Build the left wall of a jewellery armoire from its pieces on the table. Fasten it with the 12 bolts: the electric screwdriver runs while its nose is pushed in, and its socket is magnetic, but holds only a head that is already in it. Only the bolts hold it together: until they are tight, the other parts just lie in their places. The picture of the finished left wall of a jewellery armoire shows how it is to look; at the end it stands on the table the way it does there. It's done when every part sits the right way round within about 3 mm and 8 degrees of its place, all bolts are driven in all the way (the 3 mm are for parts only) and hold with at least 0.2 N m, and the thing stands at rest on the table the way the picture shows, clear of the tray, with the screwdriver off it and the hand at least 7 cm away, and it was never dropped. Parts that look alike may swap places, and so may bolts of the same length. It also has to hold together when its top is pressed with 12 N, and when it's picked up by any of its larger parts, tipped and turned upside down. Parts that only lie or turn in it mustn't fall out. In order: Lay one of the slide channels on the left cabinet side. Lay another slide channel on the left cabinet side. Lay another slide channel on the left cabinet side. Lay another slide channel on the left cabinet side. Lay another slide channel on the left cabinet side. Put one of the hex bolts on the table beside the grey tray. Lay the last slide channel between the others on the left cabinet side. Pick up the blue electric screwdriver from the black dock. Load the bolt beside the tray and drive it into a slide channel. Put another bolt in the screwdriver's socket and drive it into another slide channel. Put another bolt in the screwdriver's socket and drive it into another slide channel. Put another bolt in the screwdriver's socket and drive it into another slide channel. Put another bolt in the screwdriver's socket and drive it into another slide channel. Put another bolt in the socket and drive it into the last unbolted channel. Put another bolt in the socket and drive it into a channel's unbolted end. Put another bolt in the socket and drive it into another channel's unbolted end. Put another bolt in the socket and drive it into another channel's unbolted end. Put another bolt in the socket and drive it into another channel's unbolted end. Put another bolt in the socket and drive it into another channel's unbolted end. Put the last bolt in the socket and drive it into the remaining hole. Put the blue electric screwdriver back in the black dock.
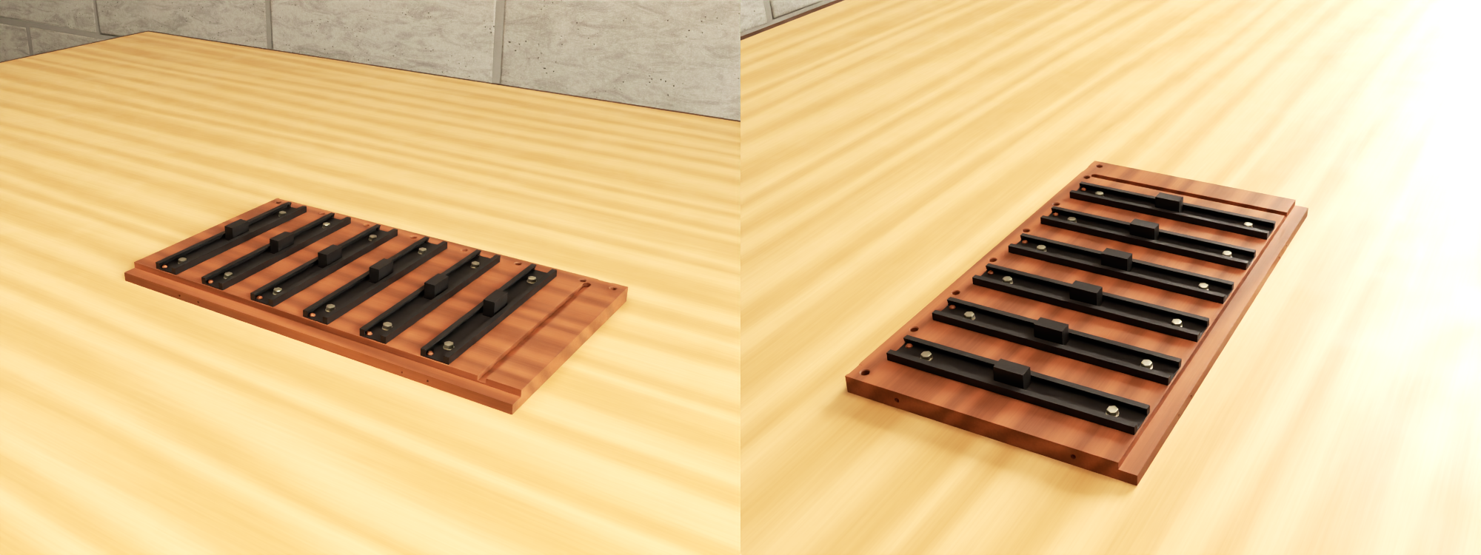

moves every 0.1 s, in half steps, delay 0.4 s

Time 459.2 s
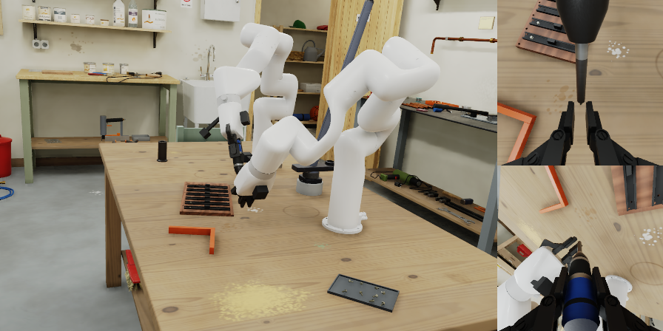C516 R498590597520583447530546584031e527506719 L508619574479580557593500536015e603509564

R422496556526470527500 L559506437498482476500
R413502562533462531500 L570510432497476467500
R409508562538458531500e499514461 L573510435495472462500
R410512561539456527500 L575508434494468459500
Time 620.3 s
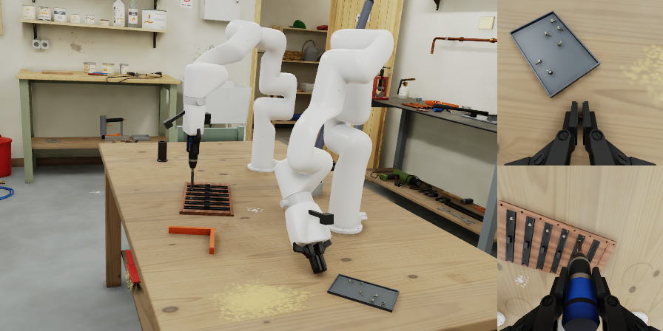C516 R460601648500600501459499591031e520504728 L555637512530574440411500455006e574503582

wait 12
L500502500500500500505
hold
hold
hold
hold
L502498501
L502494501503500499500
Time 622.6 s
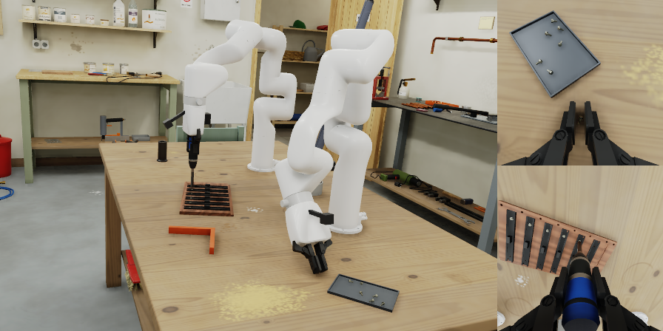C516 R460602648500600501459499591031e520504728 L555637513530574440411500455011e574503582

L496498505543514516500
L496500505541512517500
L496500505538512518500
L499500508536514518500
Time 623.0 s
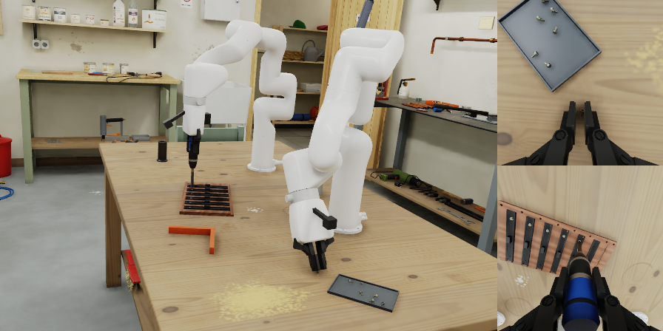C516 R460602648500600501459499591031e520504728 L555637515523588458408505460011e581502583

L499500508534512517500
L498502510529510515500
L497502508521508512500
L497500503
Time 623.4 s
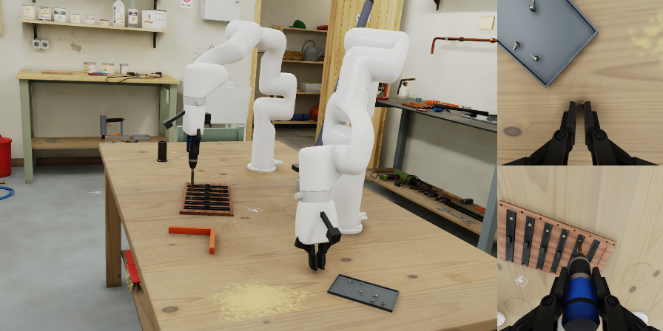C516 R460602648500600501459499591031e520504728 L554637516511598482405505469011e584501583

hold
hold
hold
hold
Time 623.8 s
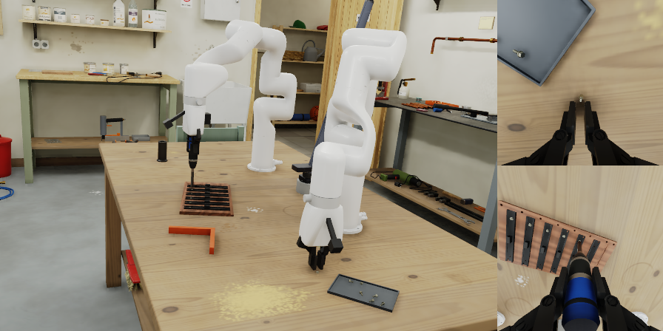C516 R460601648500600501459499591031e520504728 L554637518500600503402500478011e582502582

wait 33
L500502500500506500500
L502506501500518500500
L502510501500522500500
L502508501
L500506500
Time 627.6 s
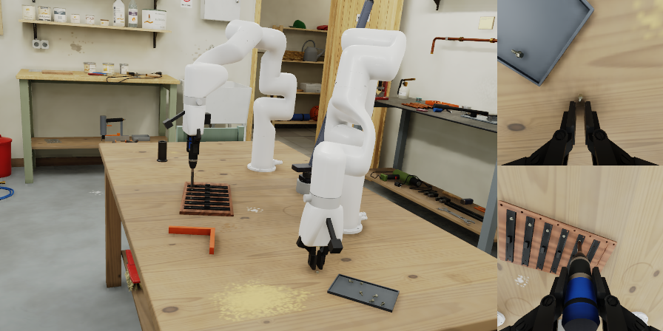C516 R460601648500600501459499591031e520504728 L554637517500600503403500478011e582502582

L500506500
hold
hold
hold
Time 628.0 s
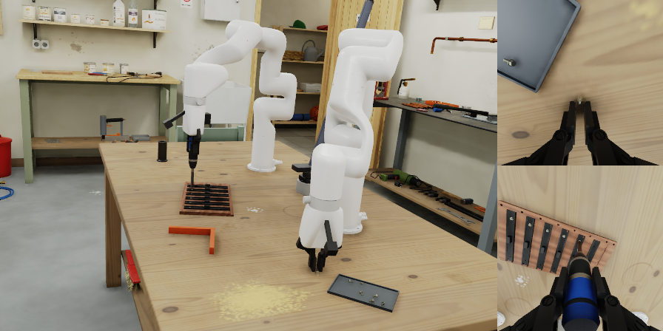C516 R460601648500600501459499591031e520504728 L554638518500600503401500489011e580502581

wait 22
L500504500500500500495
L500504500500500500495
L500504500500500500494
L502504501500500500490
L502502501
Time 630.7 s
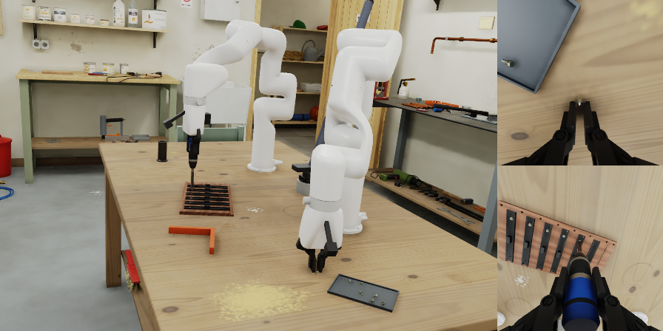C516 R460601648500600501459499591031e520504728 L554639518500600503401500489011e579502581

hold
hold
hold
hold
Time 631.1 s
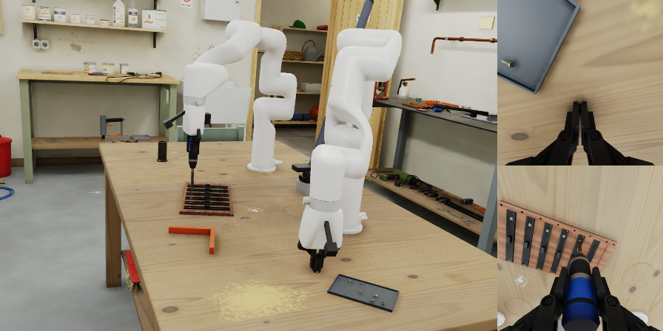C516 R460601648500600501459499591031e520504728 L554639517500600503401500489002e579502581

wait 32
R500490500 L499490502
R501480498 L499474502502504501500
R505470491500502500500 L495454507505520504500
R511470487498504499500 L487442517509542505500
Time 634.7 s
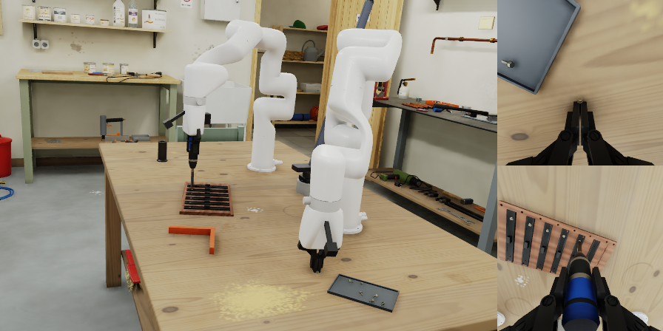C516 R460601648500600501459499591031e520504728 L554639517500600503401500489002e579502581

R519468477496504499500 L470446536511562510500
R521466472494508498500 L455464554514576514500
R535472462489514494500 L450482561515582516500
R541480453484520492500 L452490555514582520500
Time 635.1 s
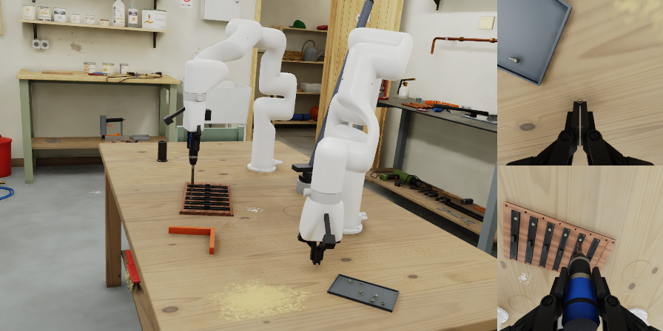C516 R460598647500600501460499592031e520503729 L553632519498600505400498499002e587501583

R546482444481526489500 L452492555513584524500e524508481
R547484441480528486500 L455492554512584526500
R545482442478532485500 L458492551511582529500
R542484445478532484500 L459494547508578531500
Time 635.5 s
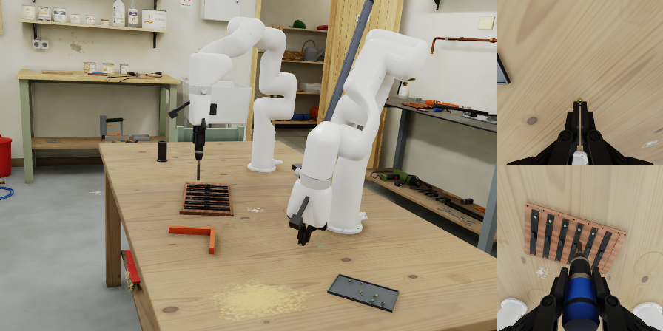C516 R465592642502600496466504594031e520503731 L546626528495599514411489544002e599502587

R546482444477532481500 L459494549507580534500
R543480446478532479500 L460496551506578536500
R543480448479530477500 L461496549505576538500e526518458
R543480446480528478500 L459494549504576540500
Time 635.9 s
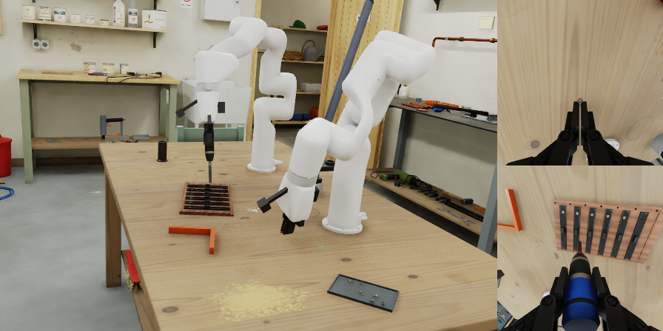C516 R476588628509597478491523597031e521503731 L535624540489595529464469588002e604504583

R543482448482526479500 L457490548503574544500
R542482449484524479500 L453488553502572546500
R536492456487520484500 L451490559502570548500
R526506463491514488500 L448490560500566547500
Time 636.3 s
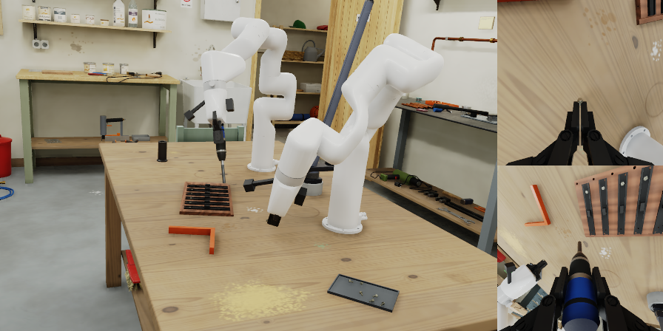C516 R485584616517590461517537591031e521503732 L527623551485590540527464589002e608506576

R519516473495508492500 L451492557499556542500
R515514478496504494500 L457492552500542534500
R511512483 L468494540501524522500
R507512488498502499500 L480496527499510508500
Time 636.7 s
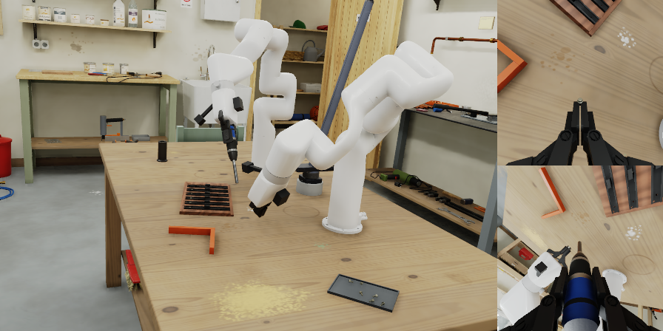C516 R493582606521583448536542583031e523503729 L516621563480583552578481560002e612512564

R502508494 L489498513499502502500
R501502498
L500500500
hold
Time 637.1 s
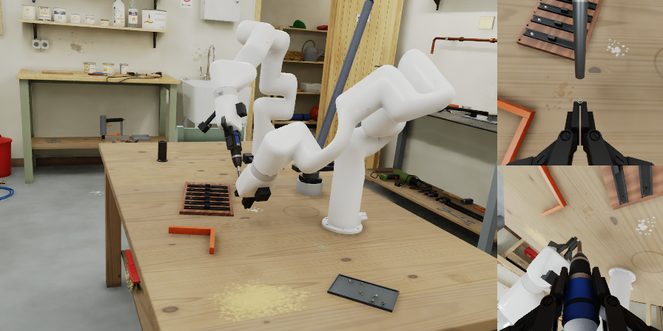C516 R496585601522581446540542581031e524504725 L508620573478579557593500537002e612518554

hold
hold
hold
hold
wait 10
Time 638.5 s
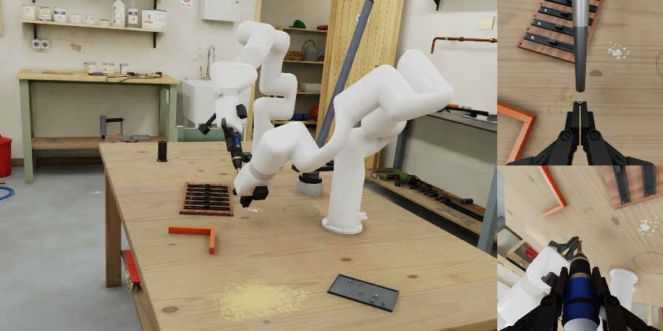C516 R496586600522581446541543581031e524505724 L507619574478579557593500537002e611518553

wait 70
R501504498
R503514492
R504518489
R503512492
R500504496 L500498500
R501502498
R503502497
R501502498
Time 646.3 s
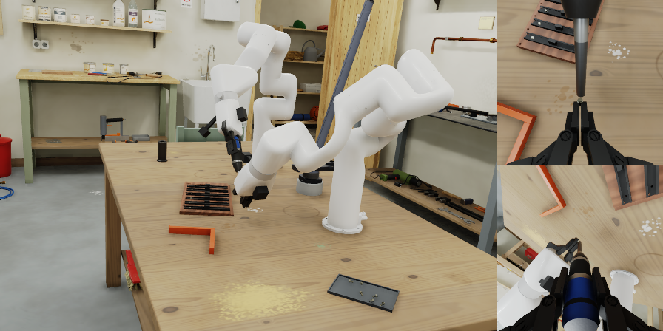C516 R497589599522581446541543581031e525505721 L507619574478579557593500537002e611518553

R501502498e508502495
hold
R501500498
hold
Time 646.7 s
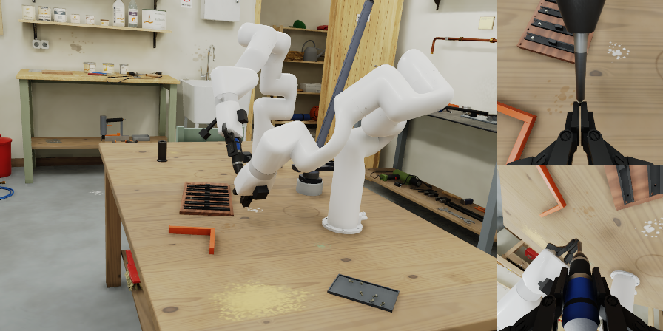C516 R497590598522581446541543581031e525506720 L507619574478579557593500537002e611518553

hold
hold
hold
hold
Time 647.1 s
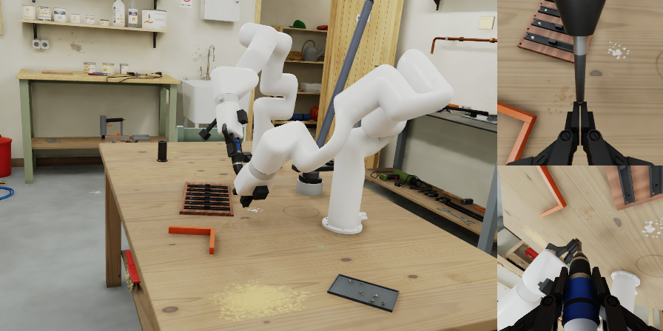C516 R497590598522581446541543581031e526506720 L507619574478579557593500537002e611518553

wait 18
R501502498496492505500
R501502498493482512500
R501502496489466524500
R502502494486446538500
R502502494481430546500
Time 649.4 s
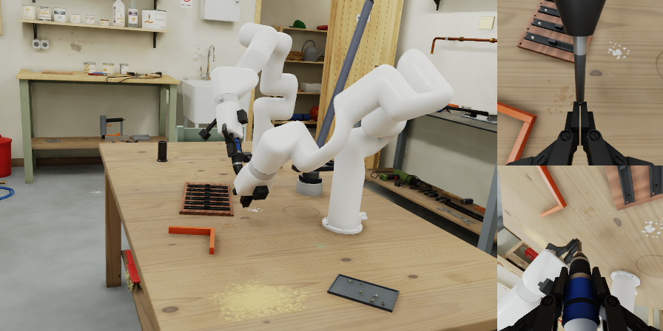C516 R497590598522581446540543581031e526506720 L507619574478579557593500537002e611518553

R501502496479422552500
R501500496476418553500
R501498496478420554500
R503498497480426550500
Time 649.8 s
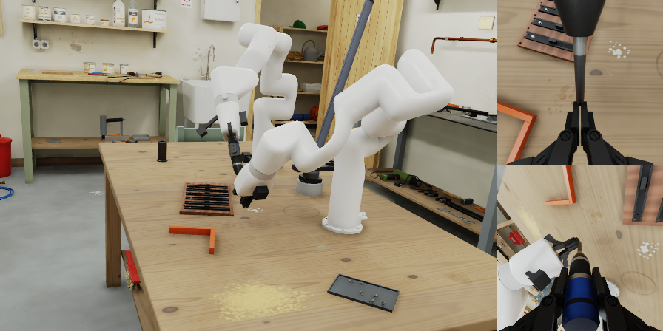C516 R497590597522581446504554584031e526506719 L507619574478579557593500537002e611518554

R503500499482432544500
R500500500488458526500
R500500500499494504500
R503500499503512492500
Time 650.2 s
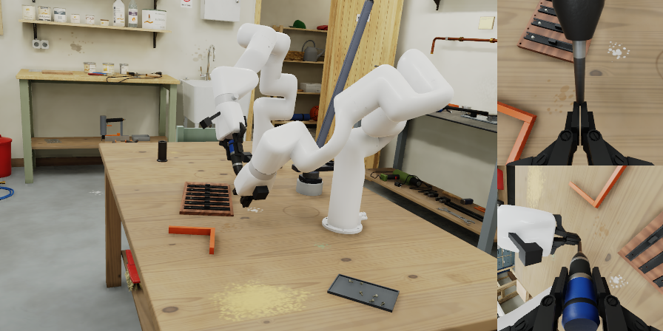C516 R497590597522581446444556562031e524506719 L507619574478579557593500537002e611518553

R500502500
hold
hold
hold
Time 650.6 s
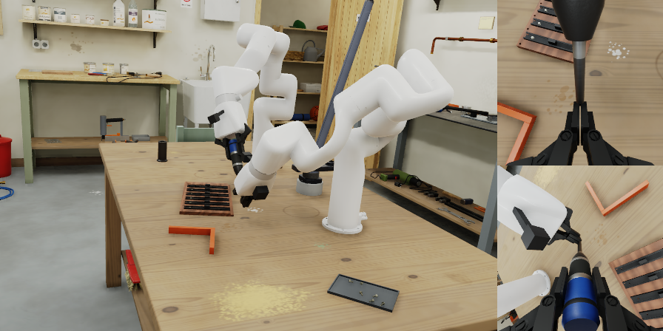C516 R498590597521582446421547539031e524506720 L507619574478579557593500536002e611518553

hold
hold
hold
hold
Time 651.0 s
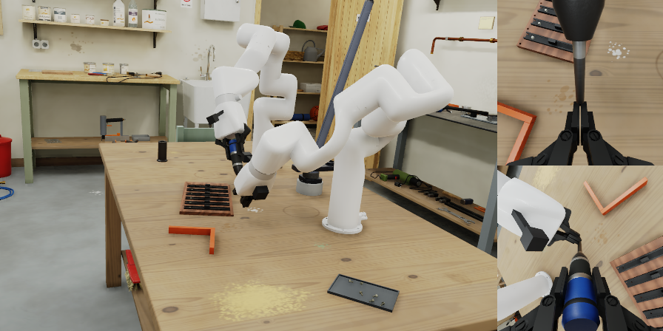C516 R498590597521581446422548541031e524506720 L507619574478579557593500536002e611518553

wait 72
L500500500499502502514
L500500500499502502510
L500500500502500501500
hold
hold
R496488505 L503500491
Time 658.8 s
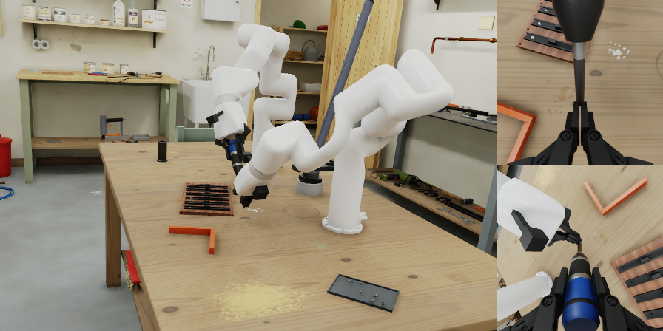C516 R498590597521581446422548541031e524506720 L507619574478579557593500536002e611518553

R493478512500502500500 L510498478500500500496
R483470528503504499500 L521498459500488494500
R475472546509506499500 L536500447501472481500
R460482562515510499500 L547502436502454471500
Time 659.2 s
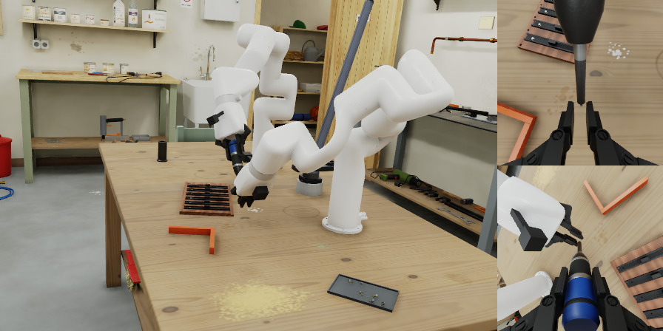C516 R498590597522581446422548541031e524506719 L507619574478579558593500536016e611518553

R452494574520516497500 L553502430505438463500
R446506583527520497500 L556504433506430460500
R444508584529522498500 L555506437506424460500
R444506584530524500500 L552508445507424462500
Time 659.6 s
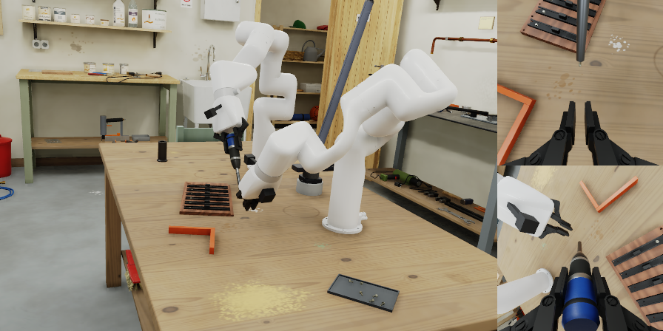C516 R495586603520583448423547544031e523504725 L512619566477580555589495545012e614517557

R442508587532526501500 L548510445509420465500
R444504588531528503500 L543508448510420467500
R449504588530528505500 L541508451509422469500
R449504588530526505500 L541506451510420472500
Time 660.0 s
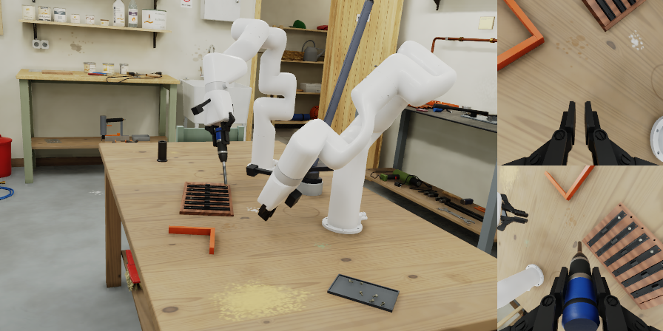C516 R484585619515591461431539562031e521502734 L523620552474585546552472581012e616511571

R446506584528526506500 L541506453510418474500e489492530
R448512579523524506500 L539506451510418478500
R451520576521520506500 L541506453512416479500
R467534556516514504500 L538504454513416481500
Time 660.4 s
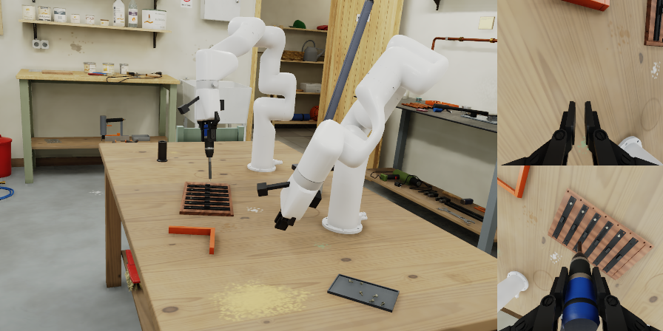C516 R474587636509597477443524579031e520501740 L532621542471588537498461592012e612507581

R483546528509510503500 L538502454512416485500
R497546509506504502500 L540502455513416488500
R499536502 L539504457514416490500
R496516499 L537504456514416492500
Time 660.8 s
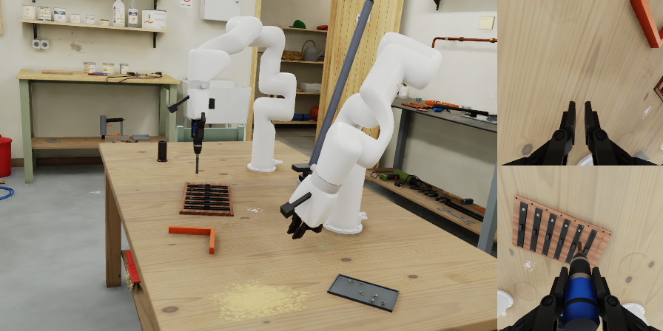C516 R461590655501600496460504592031e519501743 L542623530468592525433460563012e609505586

L539506457515416495500
L540504455516416497500
L541504453515416499500
L541502451516416504500
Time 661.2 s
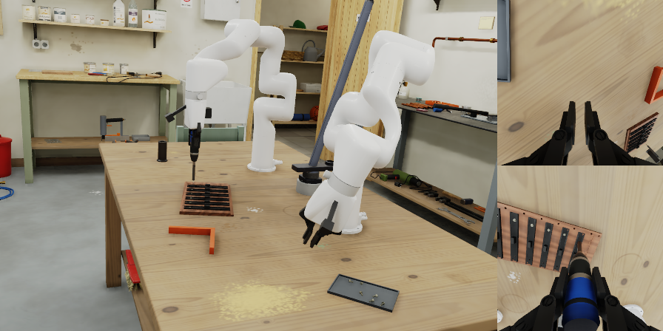C516 R459599659500600501464499593031e519501740 L550623521465593513407464507012e605503590

L543504452517414506500
L545506448518414509500
L545508448519416511500
L546508444519418513500
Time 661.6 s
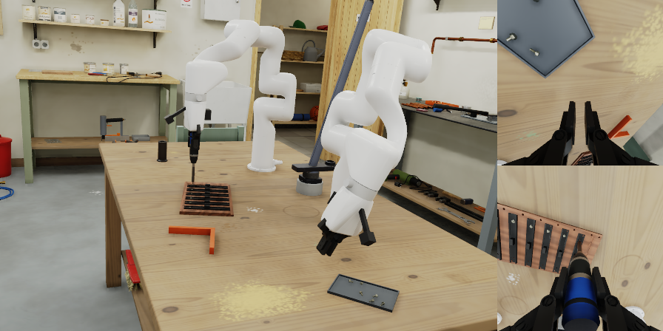C516 R459600659500600501464499593031e519502739 L558624511463593501421469447012e600502589

L549508443518420515500
L552508440519422518500
L561508433520422520500
L552516438517434519500
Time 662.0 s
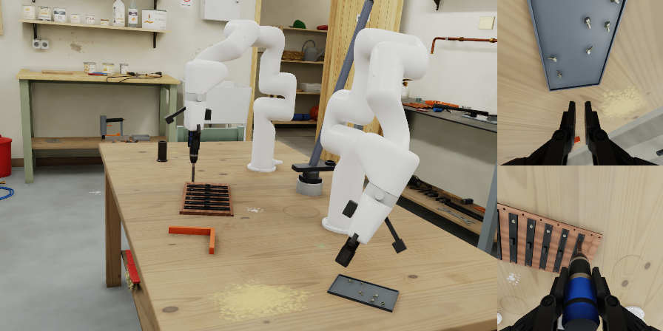C516 R459600659500600501464499593031e519502739 L567625501460591491464475410012e592502584

L541528453512452515500
L526534471507472509500
L514528486
L503518497
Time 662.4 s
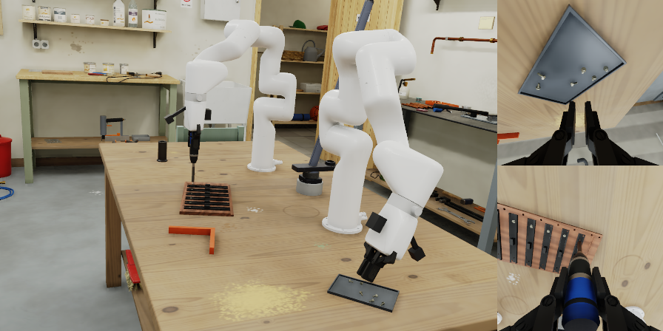C516 R459600659500600501464499593031e519502739 L578627489459589480524489404012e575505572

L500508500
L499502502
hold
hold
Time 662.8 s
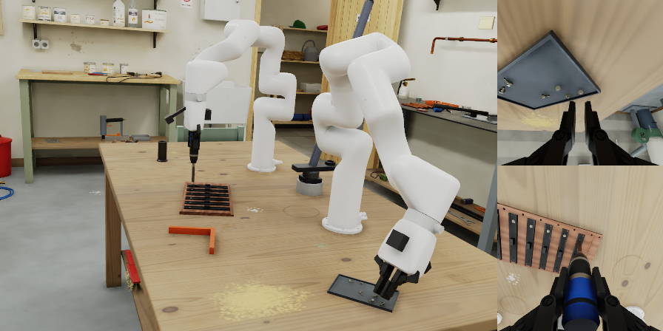C516 R459600659500600501464499593031e519502739 L585632480458587474553501415012e567511561

hold
hold
hold
hold
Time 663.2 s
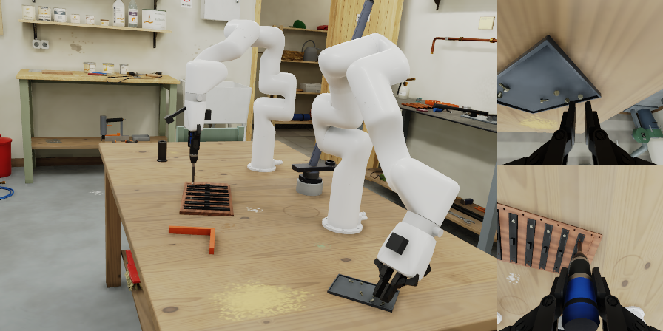C516 R459600659500600501464499593031e519502739 L585634480458587474553500415012e566512560

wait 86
R500500500 L500502500
R500506500 L498510499500502500500
R499512502 L498514499500506500500
R499510502 L498512499
R499504502 L502506501
L497506501
R500502500 L500504500
hold
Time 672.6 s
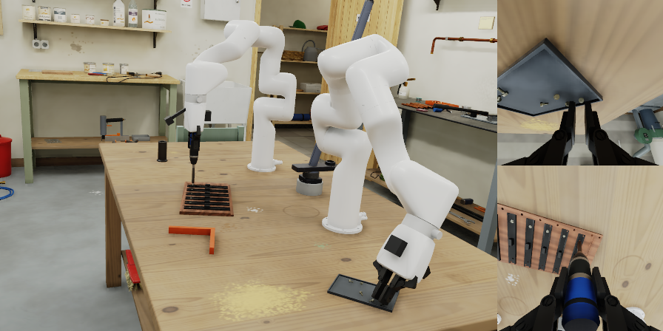C516 R459601659500600501464499593031e518502739 L585636480457587475551500414012e565513558

hold
R500500500
hold
hold
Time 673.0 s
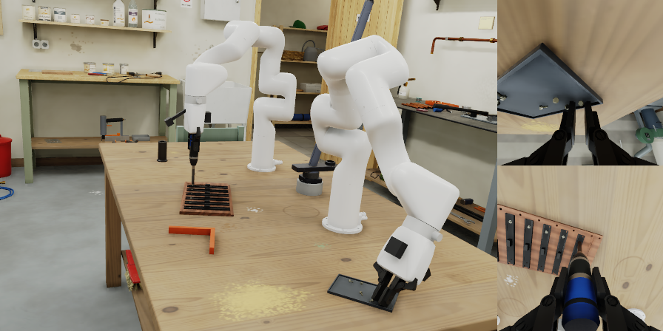C516 R459602659500600501464499593031e518502739 L585637480457587475551500414012e565513558

hold
hold
hold
hold
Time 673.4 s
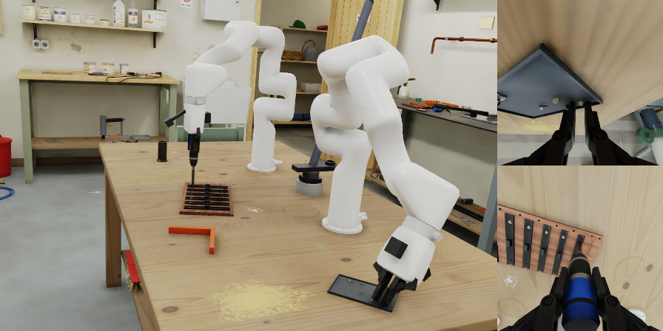C516 R459603659500600501464499593031e518502738 L585637480457587475551500414012e565513558

hold
hold
hold
hold
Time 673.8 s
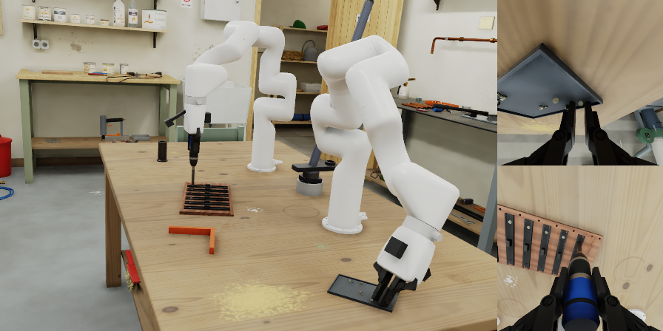C516 R459603659500600501464499593031e518502738 L585637480457587475551500414012e565513558

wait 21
L500504500500500500495
R500500500
R500504500
R501508503 L499500502500500500497
R501508503 L497504501
R501510503
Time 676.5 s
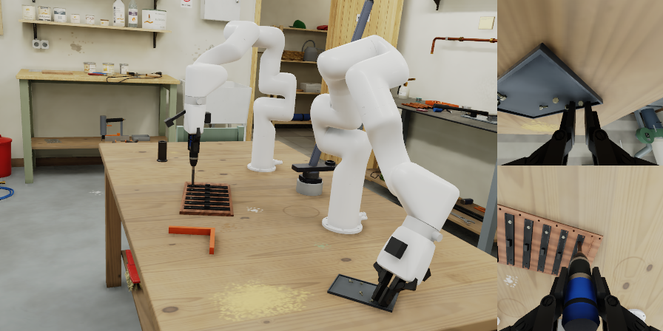C516 R459603659500600501464499593031e518502738 L585637480457587475551500414012e565513558

R501514503502500501500
R503516503
R502516505
hold
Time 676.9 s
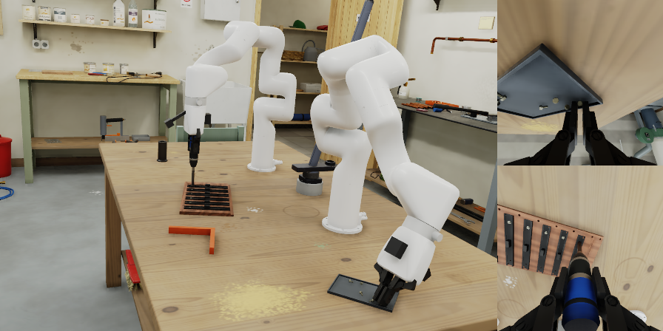C516 R459603659500600500464500593031e518502738 L585637480457587475551500414006e565513558

hold
R502514505
hold
R502514505
